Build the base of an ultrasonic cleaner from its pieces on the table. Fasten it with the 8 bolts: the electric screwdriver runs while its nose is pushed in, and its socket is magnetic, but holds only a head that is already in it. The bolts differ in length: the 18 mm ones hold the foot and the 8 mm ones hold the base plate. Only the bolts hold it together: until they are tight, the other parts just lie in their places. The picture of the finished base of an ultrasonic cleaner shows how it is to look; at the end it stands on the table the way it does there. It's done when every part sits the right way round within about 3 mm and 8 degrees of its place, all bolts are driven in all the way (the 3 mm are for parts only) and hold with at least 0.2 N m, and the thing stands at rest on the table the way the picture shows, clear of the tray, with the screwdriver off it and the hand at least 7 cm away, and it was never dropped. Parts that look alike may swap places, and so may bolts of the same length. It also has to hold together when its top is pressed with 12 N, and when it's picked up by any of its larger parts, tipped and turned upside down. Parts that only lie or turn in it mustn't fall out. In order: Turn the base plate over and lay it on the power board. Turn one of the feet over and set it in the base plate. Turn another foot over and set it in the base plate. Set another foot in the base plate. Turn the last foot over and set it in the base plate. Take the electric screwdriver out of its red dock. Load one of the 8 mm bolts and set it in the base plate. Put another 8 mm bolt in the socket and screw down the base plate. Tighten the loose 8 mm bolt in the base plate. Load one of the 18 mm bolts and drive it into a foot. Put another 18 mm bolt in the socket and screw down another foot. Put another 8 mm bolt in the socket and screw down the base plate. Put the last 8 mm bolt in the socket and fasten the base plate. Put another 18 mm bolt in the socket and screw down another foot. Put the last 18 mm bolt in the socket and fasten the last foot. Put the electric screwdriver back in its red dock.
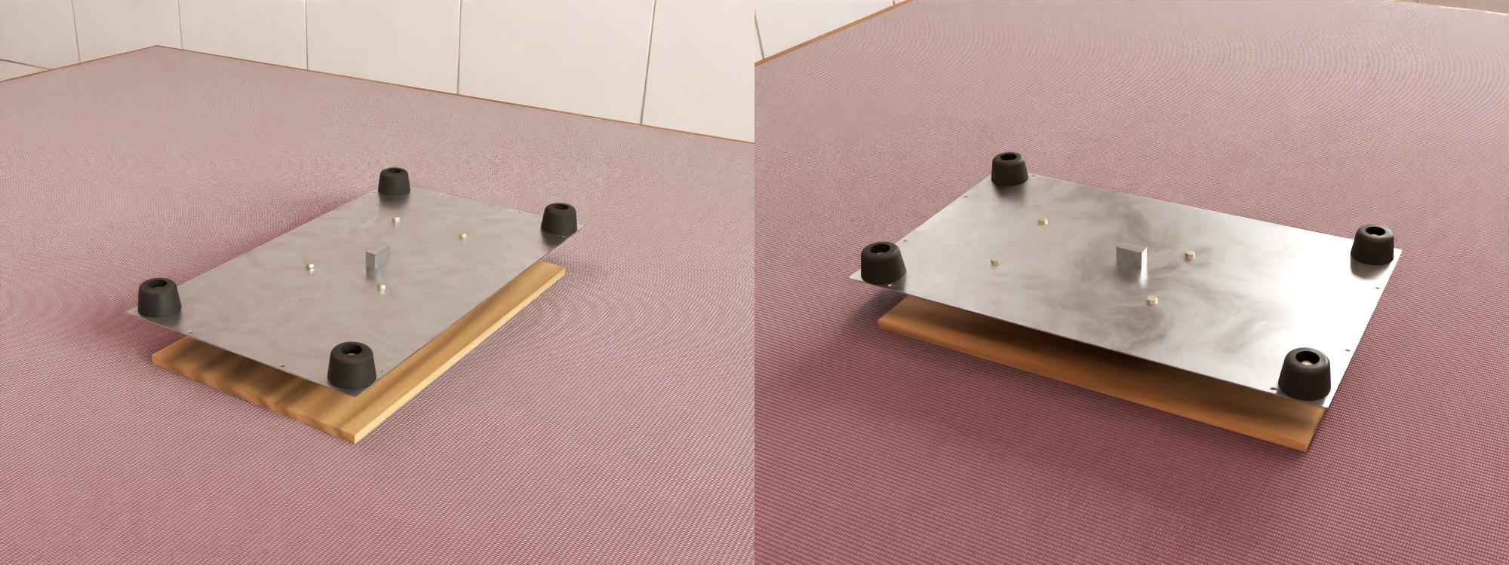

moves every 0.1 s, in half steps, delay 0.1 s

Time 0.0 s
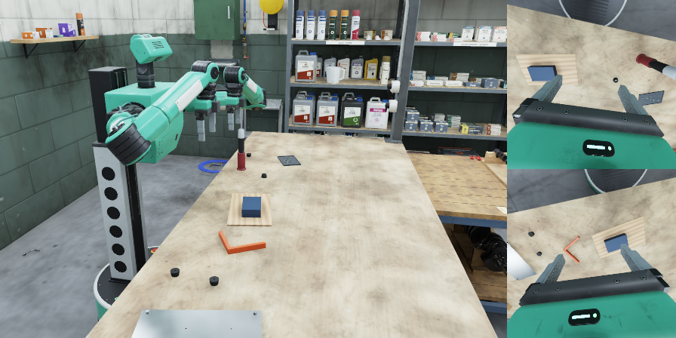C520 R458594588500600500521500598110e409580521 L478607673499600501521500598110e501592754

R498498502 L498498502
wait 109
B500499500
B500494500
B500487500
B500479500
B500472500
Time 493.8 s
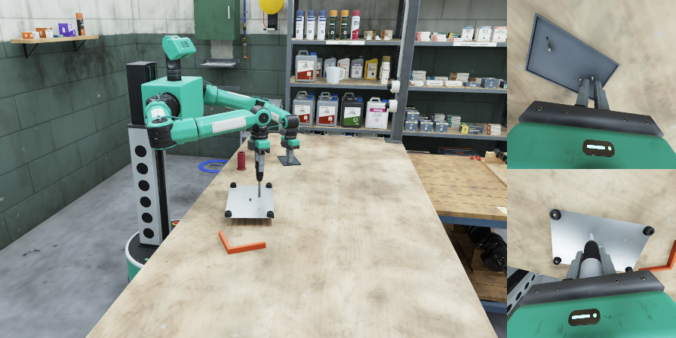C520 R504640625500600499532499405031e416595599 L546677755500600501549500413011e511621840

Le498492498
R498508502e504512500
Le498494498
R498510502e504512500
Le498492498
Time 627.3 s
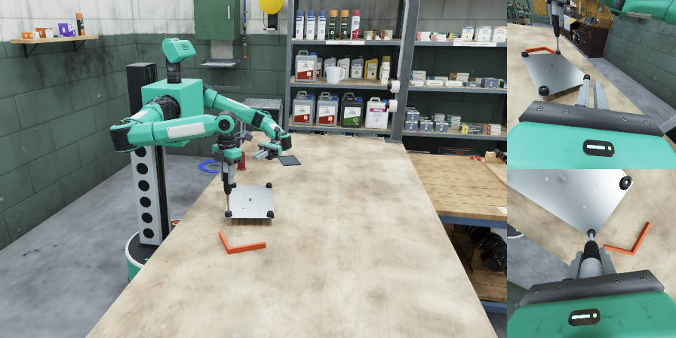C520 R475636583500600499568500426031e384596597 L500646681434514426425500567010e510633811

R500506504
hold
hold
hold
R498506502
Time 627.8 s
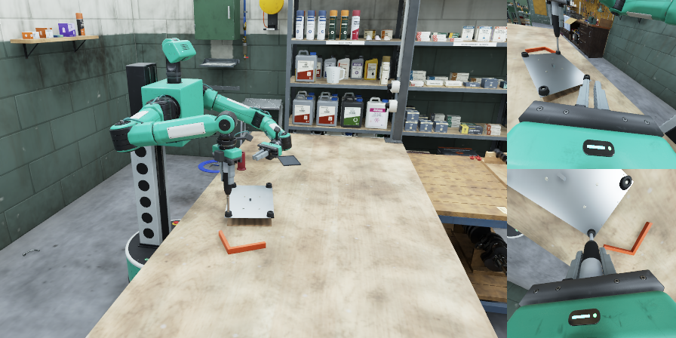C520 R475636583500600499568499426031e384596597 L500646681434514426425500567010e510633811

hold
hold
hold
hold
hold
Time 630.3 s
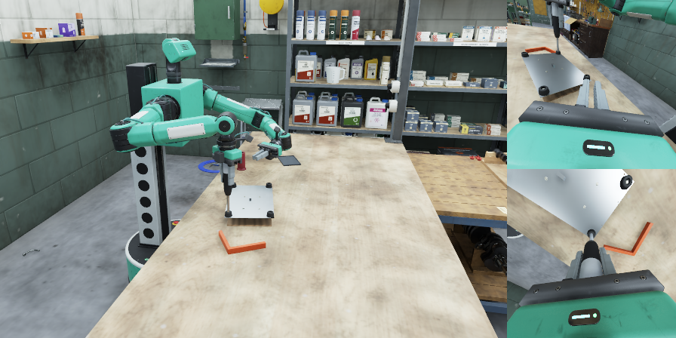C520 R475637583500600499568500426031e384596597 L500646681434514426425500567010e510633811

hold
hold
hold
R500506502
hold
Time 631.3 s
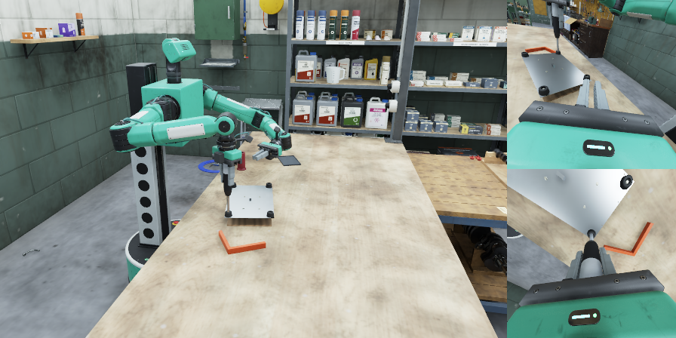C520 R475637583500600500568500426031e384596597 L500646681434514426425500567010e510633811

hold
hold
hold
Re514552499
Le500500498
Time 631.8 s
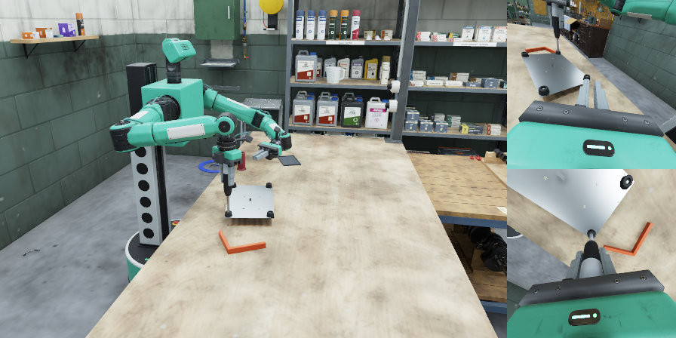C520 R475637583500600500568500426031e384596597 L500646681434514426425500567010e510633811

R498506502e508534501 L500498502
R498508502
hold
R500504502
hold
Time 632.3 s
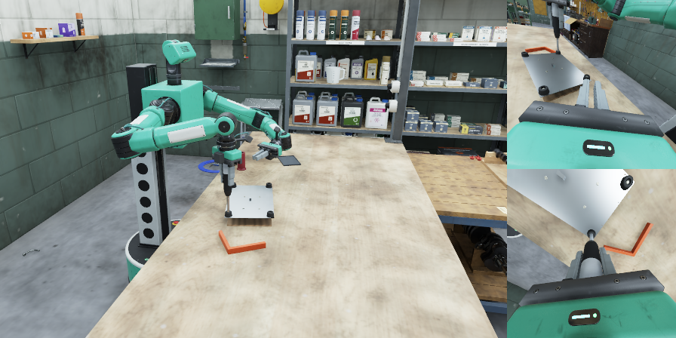C520 R475637583500600499569499427031e385603597 L500646681434514426425500567010e510634812

hold
hold
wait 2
R498506502
hold
hold
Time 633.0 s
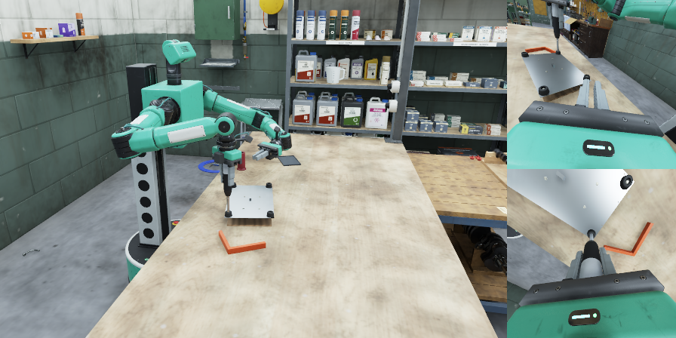C520 R475637583500600500568500426031e385603597 L500646681434514426425500567010e510634812

hold
hold
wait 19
R500502504
R500498504
R498498504
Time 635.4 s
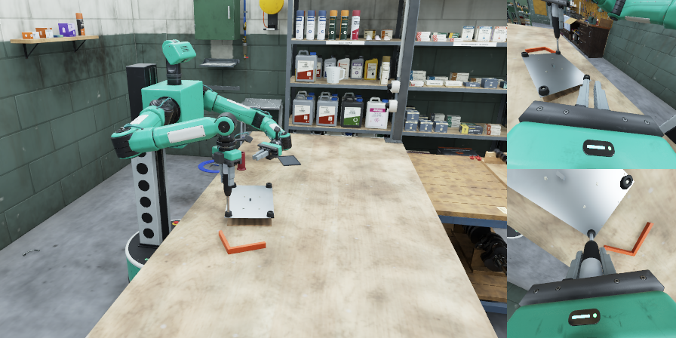C520 R475637583500600499568499426031e385603597 L500646681434514426425500567010e510634812

R498498502
R498498502
hold
R500502504
R500506504
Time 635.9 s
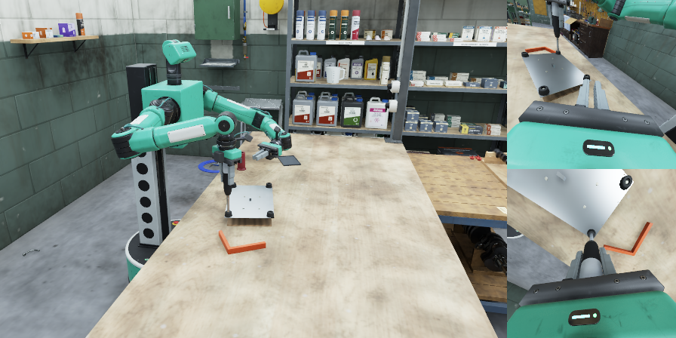C520 R475637583500600499568500426031e385603597 L500646681434514426425500567010e510634812

R498508504
R498510504
hold
hold
hold
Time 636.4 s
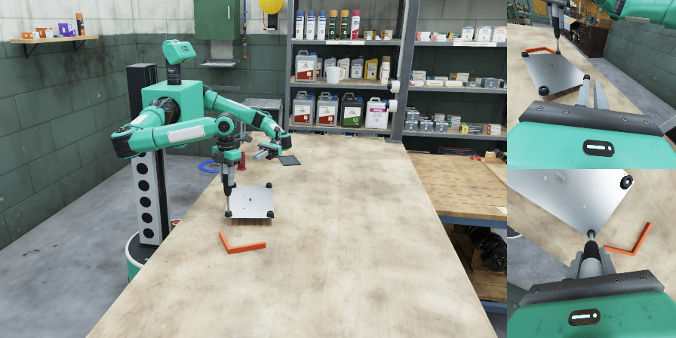C520 R475637583500600499568499426031e385602597 L500646681434514426425500567010e510634812

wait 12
R498478504
R498438504
R498434504
R498456504
R498484502
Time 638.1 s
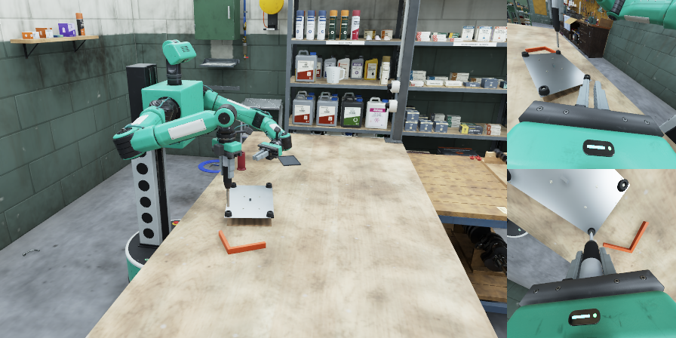C520 R475629583500600500568500426031e387602596 L500646681434514426425500567010e510634812

R498492502
hold
hold
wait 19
R499494506
R499492514
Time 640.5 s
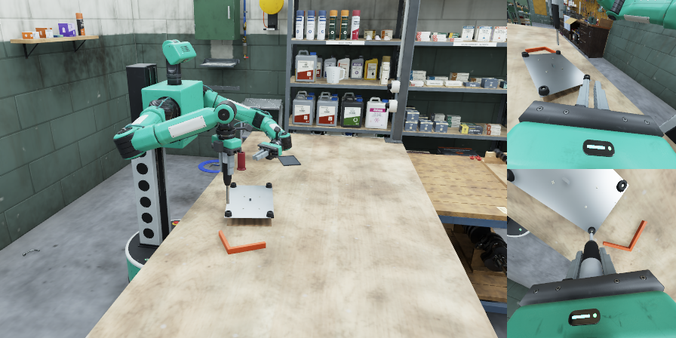C520 R475627584500600500568500426031e388602596 L500646681434514426425500567010e510634812

R501490530
R503490549
R502490575
R502490599
R503490609
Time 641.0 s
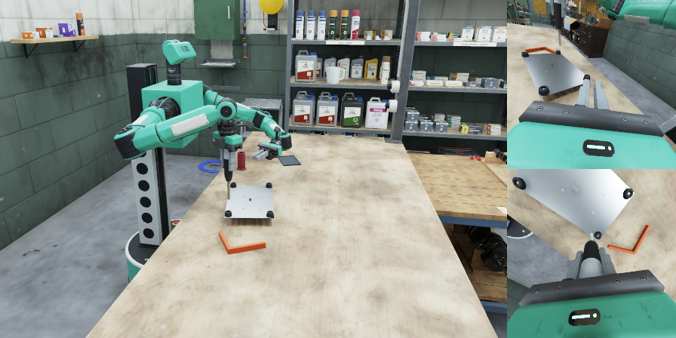C520 R476626594500600500568500426031e388602596 L500646681434514426425500567010e510634812

R507490607
R505490603
R503492605
R501492603
R501492601e550506503
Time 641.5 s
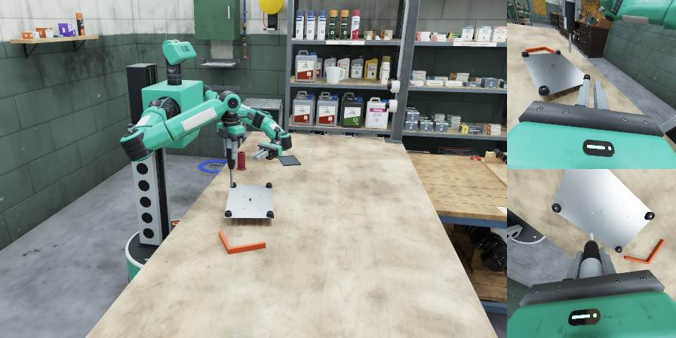C520 R477625621500600499568499426031e394605597 L500646681434514426425500567010e510634812

R503492601e552496503
R503490601e554484506
R505490601e558472506
R507492601e563470511
R509492602e571474514 Le500508496
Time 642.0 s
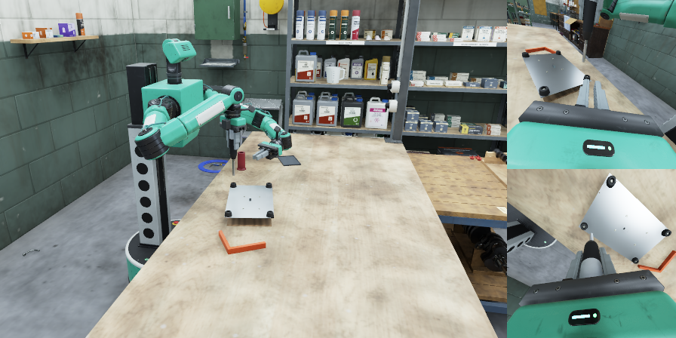C520 R478623648500600499568500426031e408602598 L500646681434514426425500567010e510633812

R509490606e575464518
R507490607e582468525
R505486609e581456531
R503492607e583460537
R503492607
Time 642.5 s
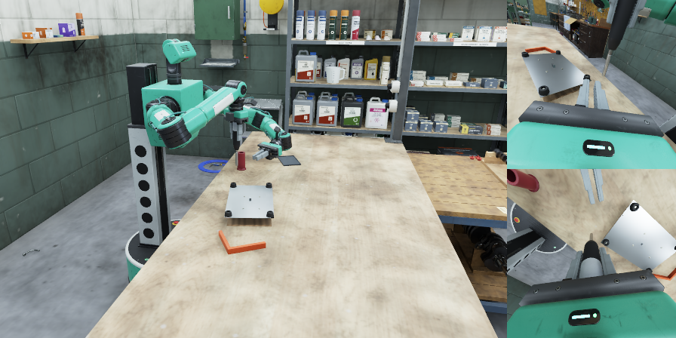C520 R480622675500600499568500426031e428593604 L500647681434514426425500567010e510634812

R503492603
R506492599
R508490599e584476561
R505488603
R503488605
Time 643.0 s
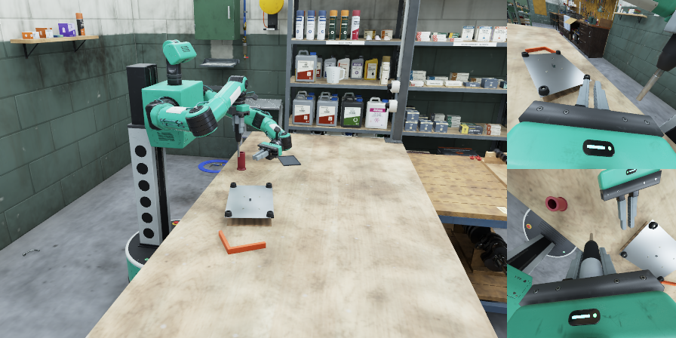C520 R481620705500600499568500426031e456584622 L500646681434514426425500567010e510634812

R503488605
R504492597
R506498591
R506506573
R503510551
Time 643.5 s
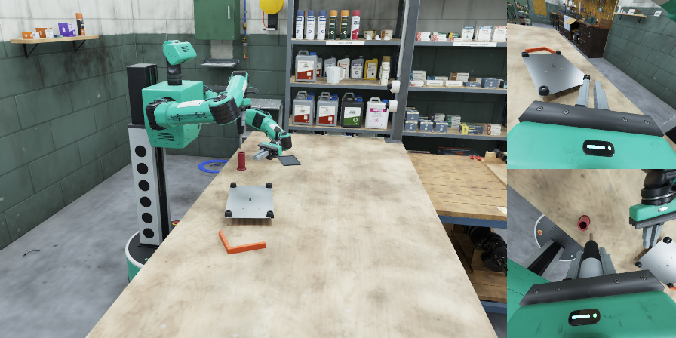C520 R483619731500600499568500426031e473580642 L500646681434514426425500567010e510634812

R497512526
R497512510e504504504
R498508502
hold
hold
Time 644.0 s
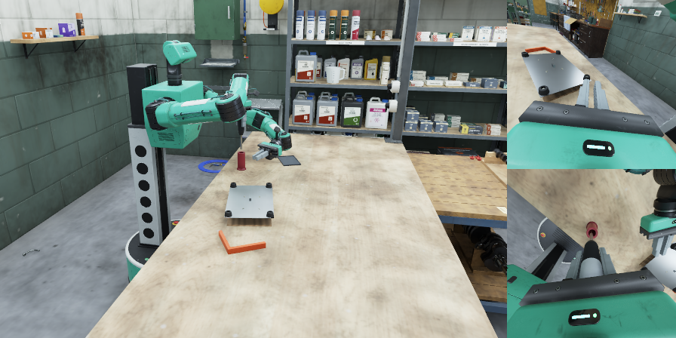C520 R483623736500600500568500426031e475580645 L500646681434514426425500567010e510634812

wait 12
R498498500
R496508500
R496522498
R496538498
R498550496
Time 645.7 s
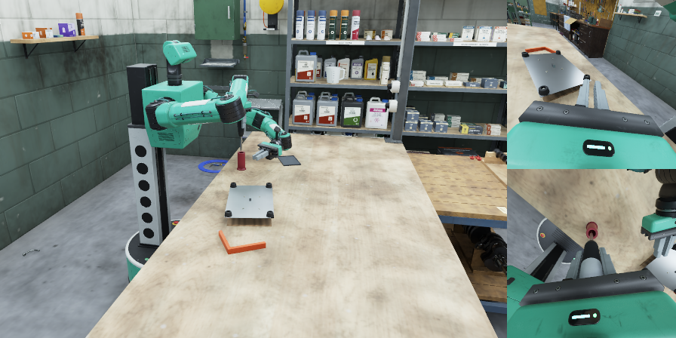C520 R483625735500600500568500426031e475582644 L500646681434514426425500567010e510634812

R498556498
R498558500
R498556502
R498552502
R498540502
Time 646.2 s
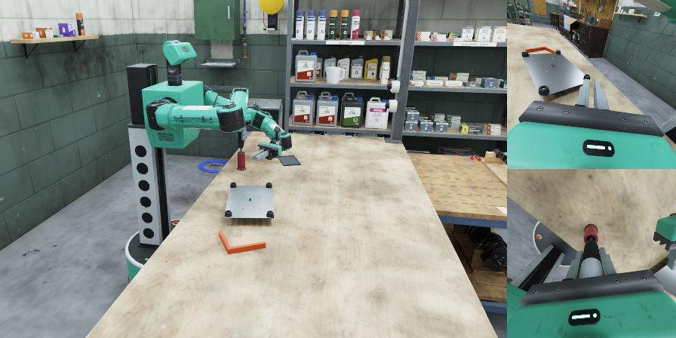C520 R483641735500600500568500426031e475591643 L500646681434514426425500567010e510634812

R500524502
R500512504
R498508504
hold
hold
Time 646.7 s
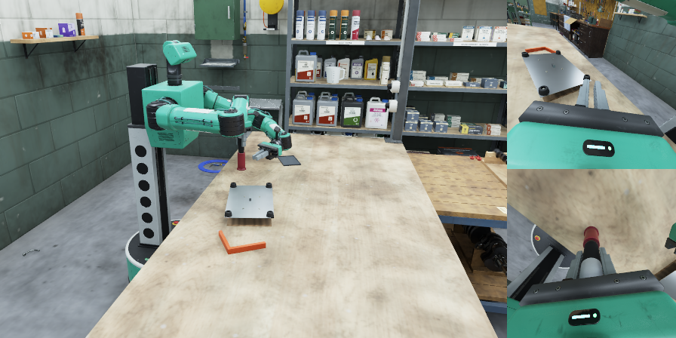C520 R483648735500600500568500426031e476596643 L500646681434514426425500567010e510634812

hold
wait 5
R498504502500500500527
hold
hold
hold
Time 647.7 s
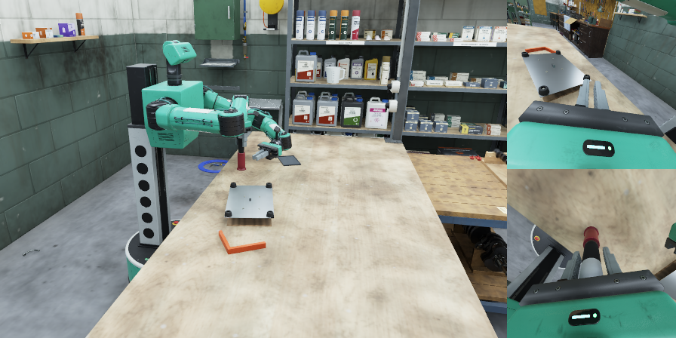C520 R483648735500600500568500426055e476596643 L500646681434514426425500567010e510634812

hold
R498498500
R498488500
R498472500
R498458500
R498446500
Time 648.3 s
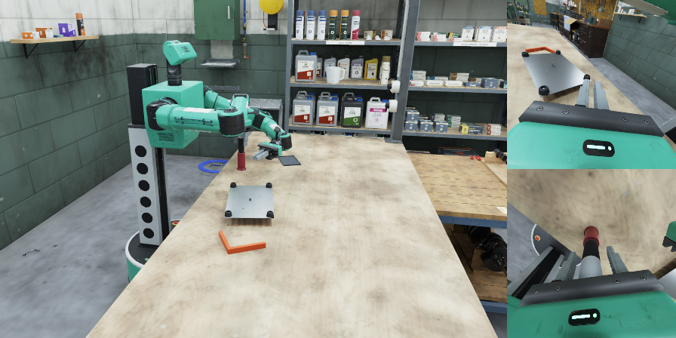C520 R483644735500600500568500426058e475593643 L500646681434514426425500567010e510634812

R500440500e496462500
R500436502
R498436502
R496442502
R498448502
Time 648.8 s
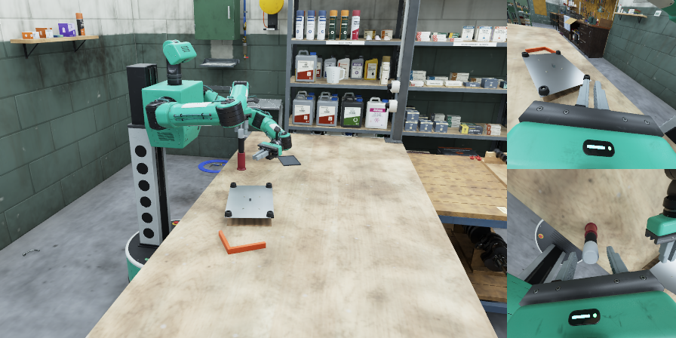C520 R483628735500600500568500426058e474583644 L500646681434514426425500567010e510634812

R500462502
R500478502
R498490500
hold
hold
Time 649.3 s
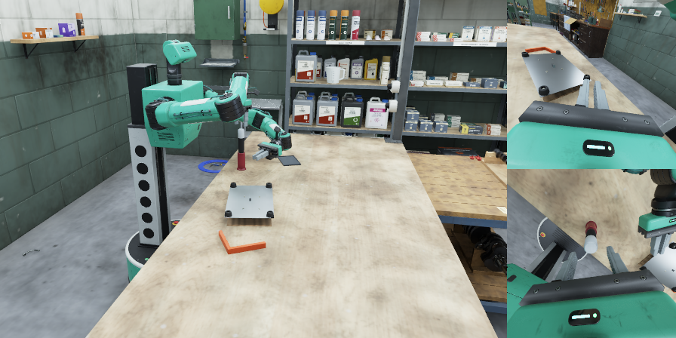C520 R483621735500600500568500426058e474580644 L500646681434514426425500567010e510634812

hold
hold
hold
hold
hold
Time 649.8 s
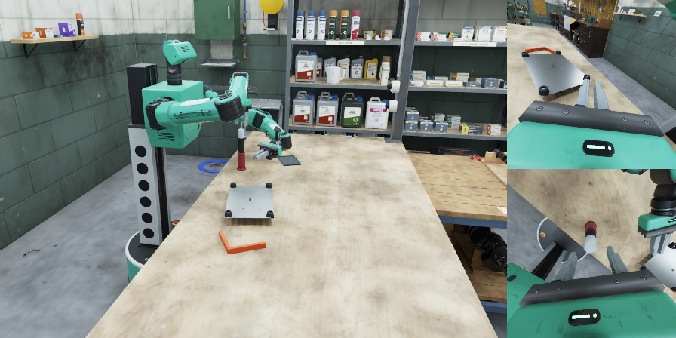C520 R483621735500600500568500426058e474580644 L500646681434514426425500567010e510634812

hold
hold
hold
hold
hold
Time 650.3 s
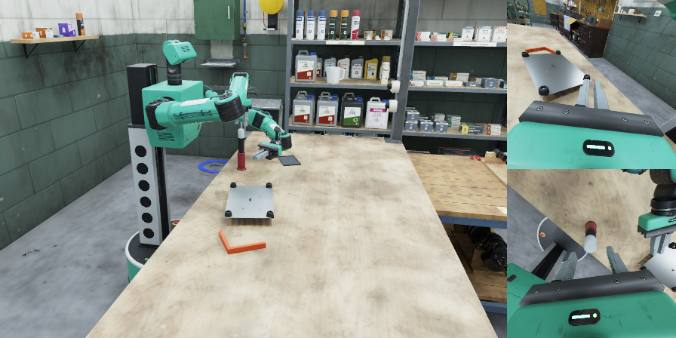C520 R483621735500600500568500426058e474580644 L500646681434514426425500567010e510634812

done
